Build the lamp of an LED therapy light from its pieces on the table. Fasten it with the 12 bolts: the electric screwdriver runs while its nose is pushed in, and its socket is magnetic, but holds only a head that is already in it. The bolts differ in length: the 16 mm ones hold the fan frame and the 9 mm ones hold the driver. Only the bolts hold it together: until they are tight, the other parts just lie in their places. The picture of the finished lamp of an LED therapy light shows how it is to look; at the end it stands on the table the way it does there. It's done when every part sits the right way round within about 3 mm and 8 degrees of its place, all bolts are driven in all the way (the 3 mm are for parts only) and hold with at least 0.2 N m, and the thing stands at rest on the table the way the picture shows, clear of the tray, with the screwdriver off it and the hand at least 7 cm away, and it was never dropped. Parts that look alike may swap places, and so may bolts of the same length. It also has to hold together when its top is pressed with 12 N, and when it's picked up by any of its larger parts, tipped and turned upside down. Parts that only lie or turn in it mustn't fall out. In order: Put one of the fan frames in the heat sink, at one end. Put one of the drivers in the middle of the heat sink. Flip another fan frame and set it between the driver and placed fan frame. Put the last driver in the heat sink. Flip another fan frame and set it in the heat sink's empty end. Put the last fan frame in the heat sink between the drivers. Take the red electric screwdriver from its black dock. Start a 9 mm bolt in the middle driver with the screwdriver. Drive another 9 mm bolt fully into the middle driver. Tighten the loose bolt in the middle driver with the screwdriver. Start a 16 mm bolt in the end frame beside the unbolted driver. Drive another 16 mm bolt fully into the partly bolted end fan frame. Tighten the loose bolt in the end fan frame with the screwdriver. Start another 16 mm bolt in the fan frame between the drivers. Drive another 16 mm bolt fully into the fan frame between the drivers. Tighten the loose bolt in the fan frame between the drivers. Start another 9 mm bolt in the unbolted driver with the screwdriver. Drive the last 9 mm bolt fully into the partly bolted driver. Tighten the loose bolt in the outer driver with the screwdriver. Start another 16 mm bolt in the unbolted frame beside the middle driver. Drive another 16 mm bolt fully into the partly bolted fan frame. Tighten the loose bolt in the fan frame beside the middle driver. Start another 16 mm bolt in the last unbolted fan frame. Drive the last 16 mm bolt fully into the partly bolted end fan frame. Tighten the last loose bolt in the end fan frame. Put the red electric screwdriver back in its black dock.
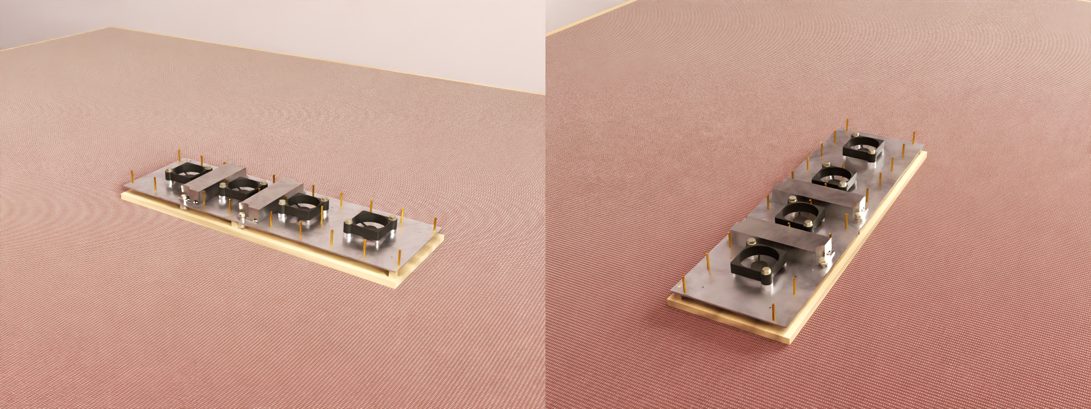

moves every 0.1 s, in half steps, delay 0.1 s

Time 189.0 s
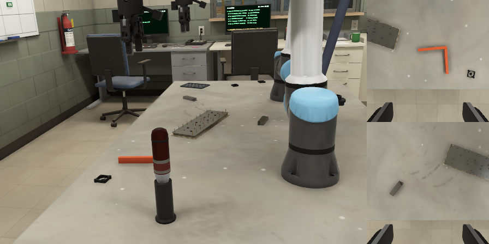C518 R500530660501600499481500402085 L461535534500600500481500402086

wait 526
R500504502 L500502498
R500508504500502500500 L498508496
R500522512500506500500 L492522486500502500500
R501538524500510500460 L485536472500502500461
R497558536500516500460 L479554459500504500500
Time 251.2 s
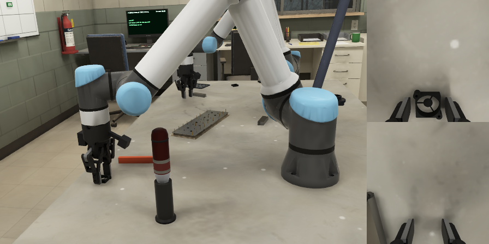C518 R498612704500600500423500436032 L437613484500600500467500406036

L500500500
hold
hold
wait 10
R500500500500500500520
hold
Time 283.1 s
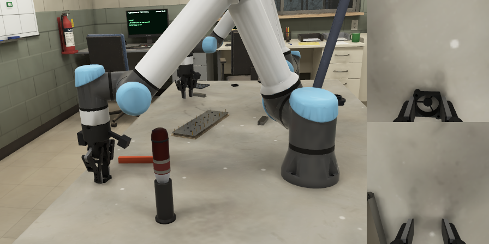C518 R498611704500600500423500436038 L437612484500600500467500406032

R498454500 L500456500
R500448504 L504450504500498500500
R504452510500498500500 L508452512500494500500
R513468520500494500500 L519462527500488498500
R521482527500490500500 L529472545500480498500
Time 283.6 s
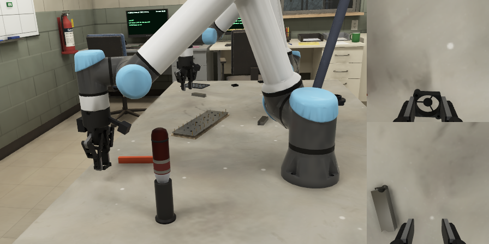C518 R499599705500600500424500435037 L439601486500600500470500405032

R529494537500488500500 L542478563500472500500
R533500545500488500500 L552478576500468500500
R533506545500490498500 L558480582500464500500
R529508539500490498500 L563486584500462500500
R523508527502492500500 L563490584502462498500
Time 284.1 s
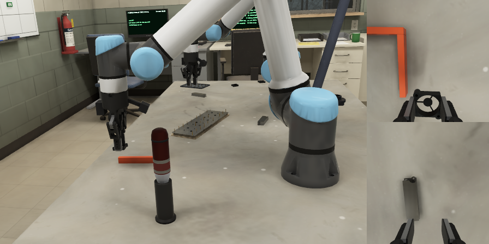C518 R507599716500600499431499428037 L452595505500600500499500400032

R517506520502494500500 L563492588502462498500
R510504512 L559494584500462500500
R504502506500498500500 L559496584500462500500
L559502584502464498500
L561506588502464500500
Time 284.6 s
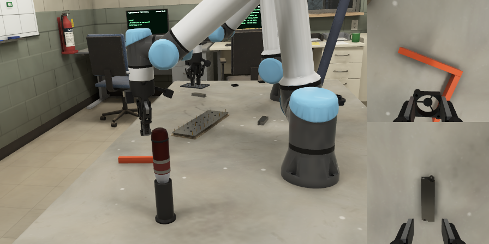C518 R510600720500600500434500425037 L466594527500600499531499405032

L563510586502462500500
L563512584502462500500
L560516580502464498500
L560522580502462498500
L558522576502462500500
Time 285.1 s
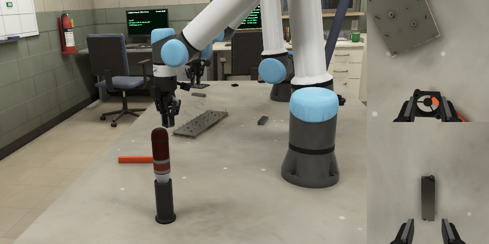C518 R510600720500600500434500425037 L485597552500600500565499424032

L554518574500464500500
L548518571502468500500
L540520561502474500500
L529518545502480500500
L519514531502486500500
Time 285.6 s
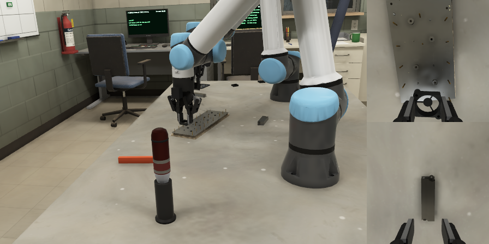C518 R510600720500600500434500425037 L498602571500600499585500447032

L511508520502492500500
L504504508
L502502502
hold
hold
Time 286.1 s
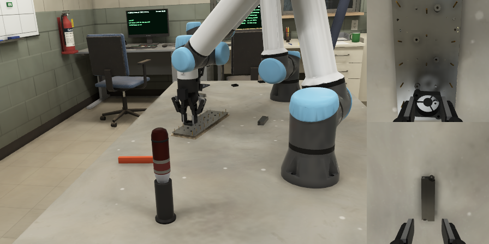C518 R510600720500600500434500425037 L500604575500600500587500451032

hold
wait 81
R502504500 L498502500
R502510500 L498504502
R500520498 L498508502500498500500
R500530500 L498512500500498502500
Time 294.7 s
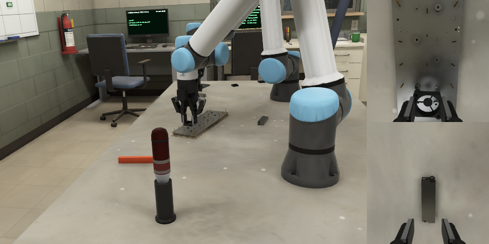C518 R510601720500600500434500425037 L500605575500600500587500451032

R500536500 L498514500500498502500
R500536500 L498514500500498502500
R500530500500500500500 L500512500500498502500
R500524500 L500510500500498502500
R500516500 L500506500
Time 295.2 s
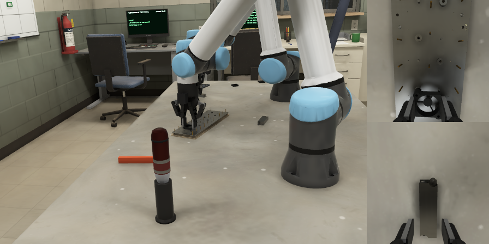C518 R510611720500600499434500425038 L499608575498600500588502453032

R500508500 L500504500
hold
R500500500500500500480
hold
hold
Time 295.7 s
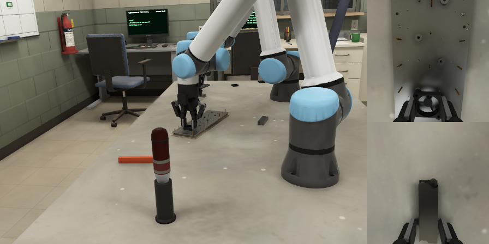C518 R510612720500600499434500425023 L499609575498600500588502453032

hold
hold
R500500500500500500493
R500500500500500500504
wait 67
L500500500
hold
hold
hold
hold
hold
hold
hold
hold
hold
hold
hold
hold
hold
hold
hold
hold
hold
hold
hold
hold
hold
hold
hold
hold
hold
hold
hold
hold
hold
hold
hold
hold
hold
hold
hold
hold
hold
hold
hold
hold
hold
hold
hold
hold
hold
hold
hold
hold
hold
hold
hold
hold
hold
hold
hold
hold
hold
hold
hold
hold
hold
L502502500
hold
hold
hold
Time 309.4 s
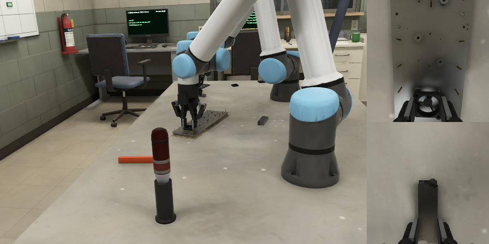C518 R510612720500600499434500425023 L499609575498600500588502453032

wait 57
L500502500500500500509
hold
hold
hold
hold
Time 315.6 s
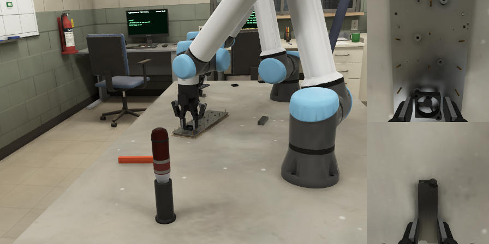C518 R510612720500600499434500425023 L499609575498600500588502453041

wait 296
R500498500 L500498502
R500492500 L500494502
R500482500 L500484500
R500466500 L500470498
R500456498 L502460496
R498450492 L502456492
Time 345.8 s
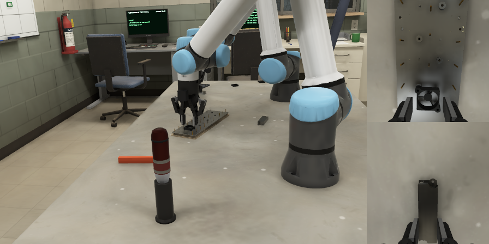C518 R510605720500600500434500425023 L499603575498600500588502453041

R497458478 L499462480500502500500
R499468460500498498500 L499472460500506500500
R500476438500496500500 L500480438498508500500
R500480416500496500500 L502486418498508498500
R497482404500496500500 L499486406500510498500
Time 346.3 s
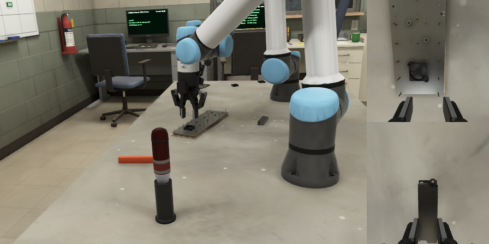C518 R510597709500600500435500424023 L500596564498600500586502449041

R495486398498494500500 L499486398500512500500
R497488394498494500500 L501488394498512500506
R497488396498496500500 L505490394496512498500
R497488396498496500500 L507492394498512498500
R501492396498494500500 L509490394498512500500
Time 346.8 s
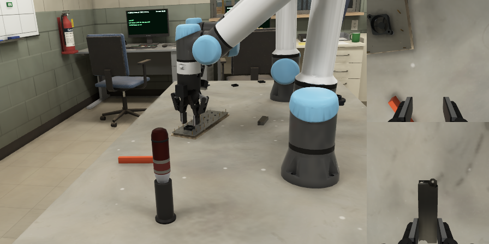C518 R509594681500600500439500421023 L500593536498600501580502440041

R503496398498494500500 L511490392496510500500
R501500396498494500500 L511492394496510500500
R499504394 L511494398498512498500
R497506394498496500500 L515494400498512498500
R493510396498494500500 L517496397496512498500
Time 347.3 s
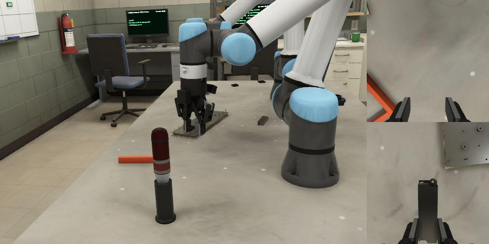C518 R510594649500600501443501418023 L504591505498600501572502431047

R493514398498494500500 L517498399496512500500
R493516396498496500500 L519500399498512500500
R495518396498496500500 L521502399498512498500
R495518400498494502500 L523504403498510498500
R495520400498494502500 L525506399498510498500
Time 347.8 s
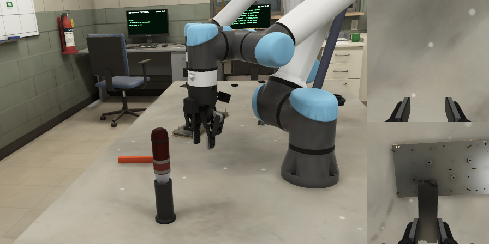C518 R508598622501600501447501415023 L510591478498600501564502423047

R497520408498496500500 L527508401498512498500
R500520418498496500500 L527508403496512498500
R500518432 L529508401496512498500
R499514452498498500500 L533506403498512498500
R497508470498498500500 L535506403498510498500
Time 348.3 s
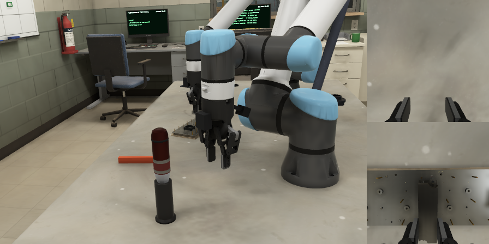C518 R508602602500600501450501413023 L517593454499600501556501417047

R500504484 L535508405498510500500
L533510407498512498500
L537510407498512498500
L539512405498512498500
L543514405498512498500
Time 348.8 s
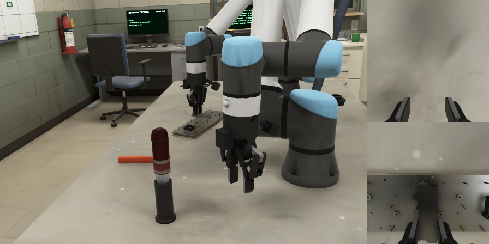C518 R508603599500600500451500413023 L528596427499600501545501411047

L543516405498512498500
L541518405498510500500
L539520407498510500500
L536520421498508498500
L530516437496508498500
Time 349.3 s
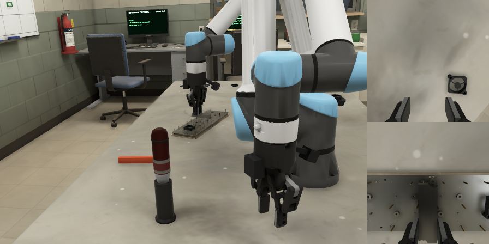C518 R508603599500600500451500413023 L539600404499600502537502407047

L523510451
L515506468498502500500
L507502482
L504500492
hold
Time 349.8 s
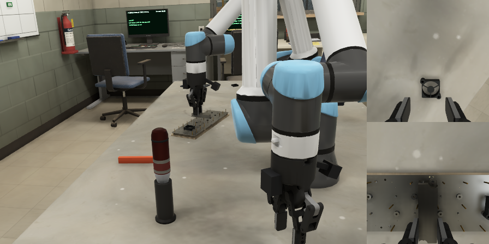C518 R508603599500600500451500413023 L543602395500600501534501406047

hold
hold
L500500500500502500500
hold
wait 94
R500502500 L500502498
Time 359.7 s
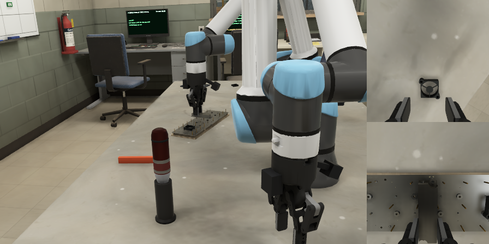C518 R508603599500600500451500413023 L543602395500600500533501406047

R502506500 L500508496
R502512500 L500520496
R500514500 L500532498
R500516500 L502538500
R500516500498500500500 L502536500
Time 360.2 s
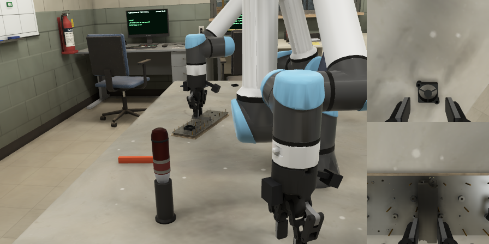C518 R508606599500600500451500413023 L543607394500600501533501406047

R500514500 L500528502
R500508500 L500520500
L500510500
R500502500 L500504500
hold
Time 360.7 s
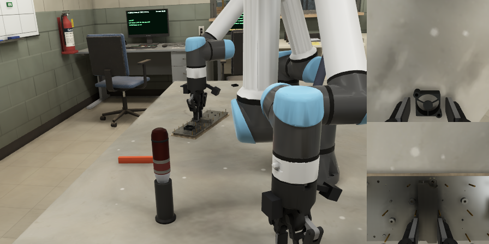C518 R508608599500600499451499413023 L543613394500600501533501406047

L500502500500498500483
hold
hold
hold
hold
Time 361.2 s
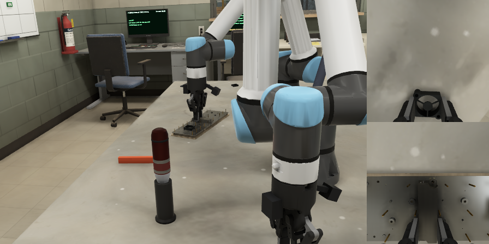C518 R508608599500600499451499413023 L543613394500600501534501406032

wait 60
R500502500500500500515
R500502500500500500509
hold
hold
hold
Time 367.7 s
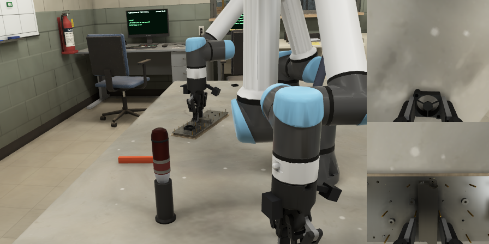C518 R508608599500600499451499413032 L543613394500600501534501406032

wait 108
L500498500
R500496500 L500492500
R500488500 L502484502
R500472500 L504468502
R500458502 L504454502
R502452504498498500500 L502446506500502498500
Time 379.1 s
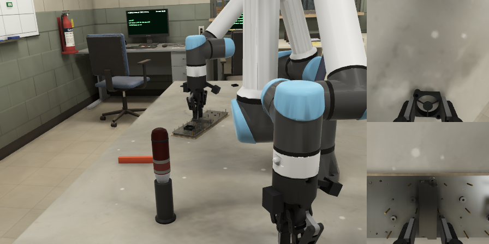C518 R508604599500600499451499413032 L544608395500600500534500406032

R506452506496494504500 L498448516502504496500
R516460512494488510500 L495456536508508490500
R525466517490484516500 L494462556512512486500
R527462521487478524500 L494460576515516482500
R531456523487474528516 L493458590517518479500
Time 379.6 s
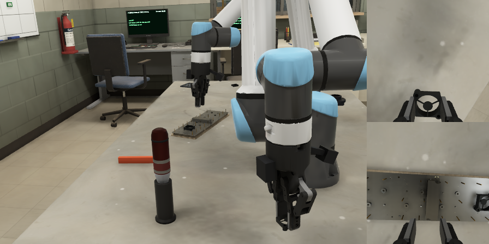C518 R512594602493600494458491410032 L543596402506600504529502404032

R535454521487472532500 L491458600519520477500
R534454515487470534500 L489462604523520477500
R534454509489472536500 L489462602525520479500
R534454503491472536500 L491462600525520479500
R534454499493474536500 L491462602525520479500
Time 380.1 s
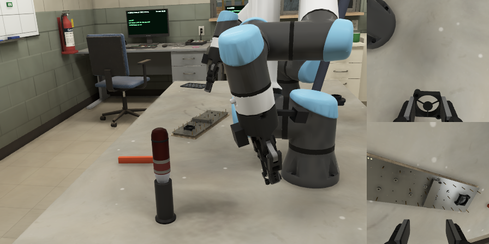C518 R522580607464590474493470405048 L541584431529594520511517402032

R530452495495474538500 L489464602527518479500
R526452489495476540500 L489464602527518481500
R524452483495478540500 L491468604529516481500
R525450479497478540500 L491466606529516481500
R525448475499478542500 L491466606532516483500
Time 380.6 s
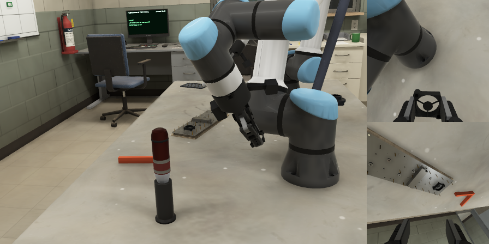C518 R529568605443573461523469408048 L538576456547582531500536407032

R523450473499480544500 L493468604532514483500
R523452469501482544500 L495470604532512483500
R521454463501486542500 L493474606534512483500
R519456459501488540500 L493476606534512483500
R515460460501490538500 L493478608534510485500
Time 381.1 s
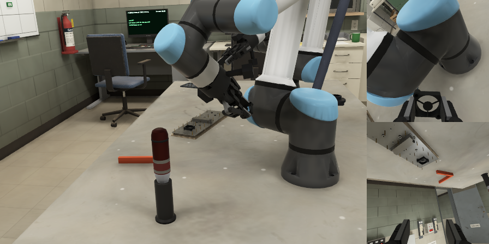C518 R536553597426544449550486415048 L536566488566561544494562422032

R509468464501492532500 L495478606534508485500
R505476472501494522500 L491478606536506485500
R503484478500496516500 L487476604536506485500
R502490486 L487476602536506485500
R500496494500498504500 L487478602536504487500
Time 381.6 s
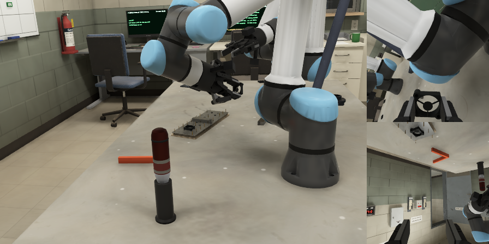C518 R539546589421527446556500417048 L534560516577538551497583444032

R498498498 L485478602536502487500
L483478605536502485500
R500500500498500500500 L485484600536500485500
R500500500 L489488598536498487500
L489488598536498487500
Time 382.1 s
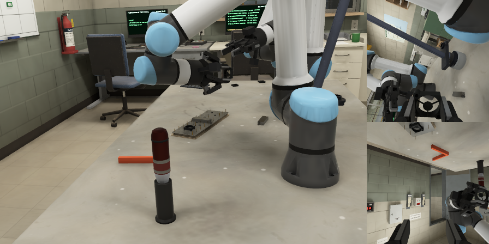C518 R539545589420526445557500418048 L530554544583511555505596472032

L489486598534498485500
L487486600534496485500
L485488596534494487500
L486492584530494487500
L492496572524494489500
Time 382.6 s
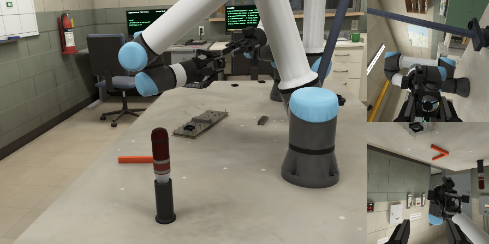C518 R539545589420526445557500418048 L527550567583488555515599500032

L496500552518494491500
L495502536512496494500
L497502520508498496500
L498502510504498496500
hold
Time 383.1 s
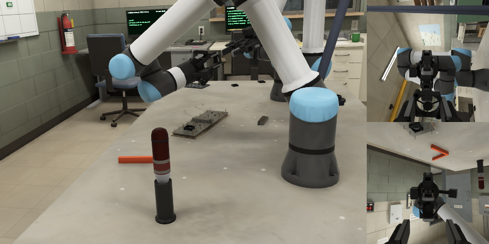C518 R539545589421526445557500418048 L526549580580475554520597514032

hold
hold
hold
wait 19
R498502498
R496504498
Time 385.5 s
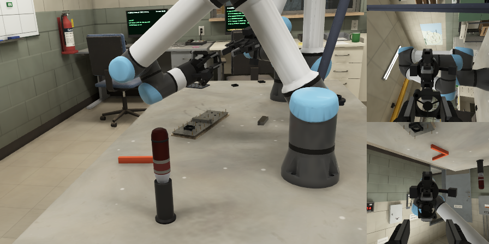C518 R539545589421526445557500418048 L526549580580474555522596515032

R486508492500500502500
R476508487
R471508483500502502500
R469510481500502504500
R473510483
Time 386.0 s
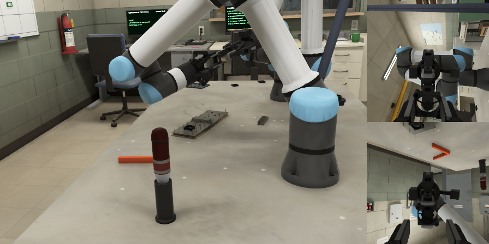C518 R534547586420526446556501417048 L526549580580474555522597515032

R480506487
R486504492
R494502496
R498502498
R500500500500500500482
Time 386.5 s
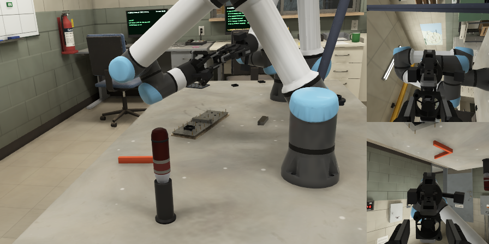C518 R529549583419524446556502417048 L526549580580474555522597515032

hold
hold
hold
R500500500500500500500
hold
hold
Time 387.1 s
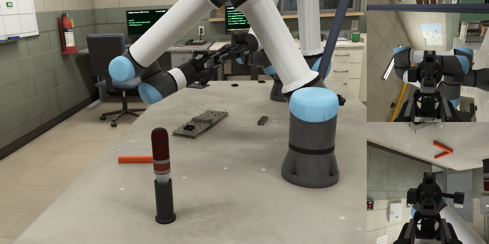C518 R529549583419524446556502417032 L526549580580474555522597514032

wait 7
L500500500502500502500
L500500500502500502514
hold
L500500500500500500500
hold
hold
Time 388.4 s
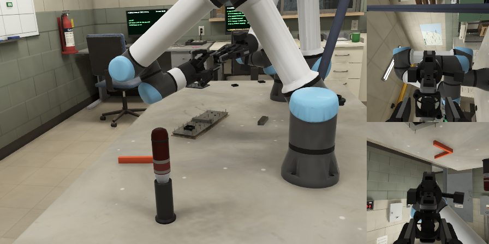C518 R529549583419524446556502417032 L526550580580474554521597515046

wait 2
L498500498
L494502496
L486506490
L478508485
L471510481
L471508479
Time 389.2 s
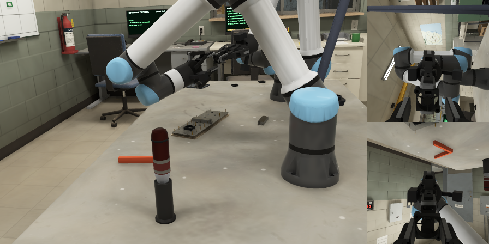C518 R529549583419524446556502417032 L523551578580474554521597515046

L475506483
L482504487
L490502492
hold
L498500500
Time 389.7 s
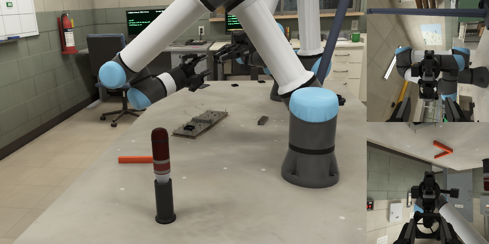C518 R529549583419524446556502417032 L517552574580474554521597515046

hold
L500500500
hold
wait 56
R498504500502500500500 L500498496
R498510500504500496500 L498496488
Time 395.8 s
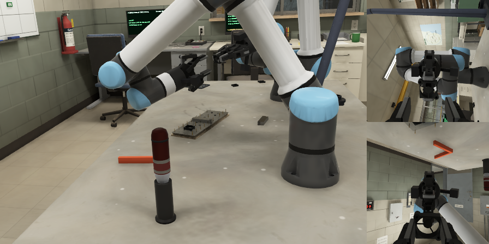C518 R529549583419524446556502417032 L517552574580474554521597515046

R494520502510500492500 L495492474
R488532502518498485500 L493490456
R482546505525496479500 L488488434
R480556505529494475500 L484488418
R480558507531494473500 L483490410
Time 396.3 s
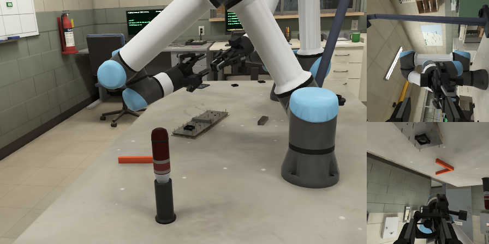C518 R525559584426545450559509420032 L514549560579474555521597515046

R478558509533494471500 L485496406
R478556509533492471500 L483504410
R478556509531490471500 L482510419
R478556509531490469500 L484510430
R478558509531490469500 L486510442
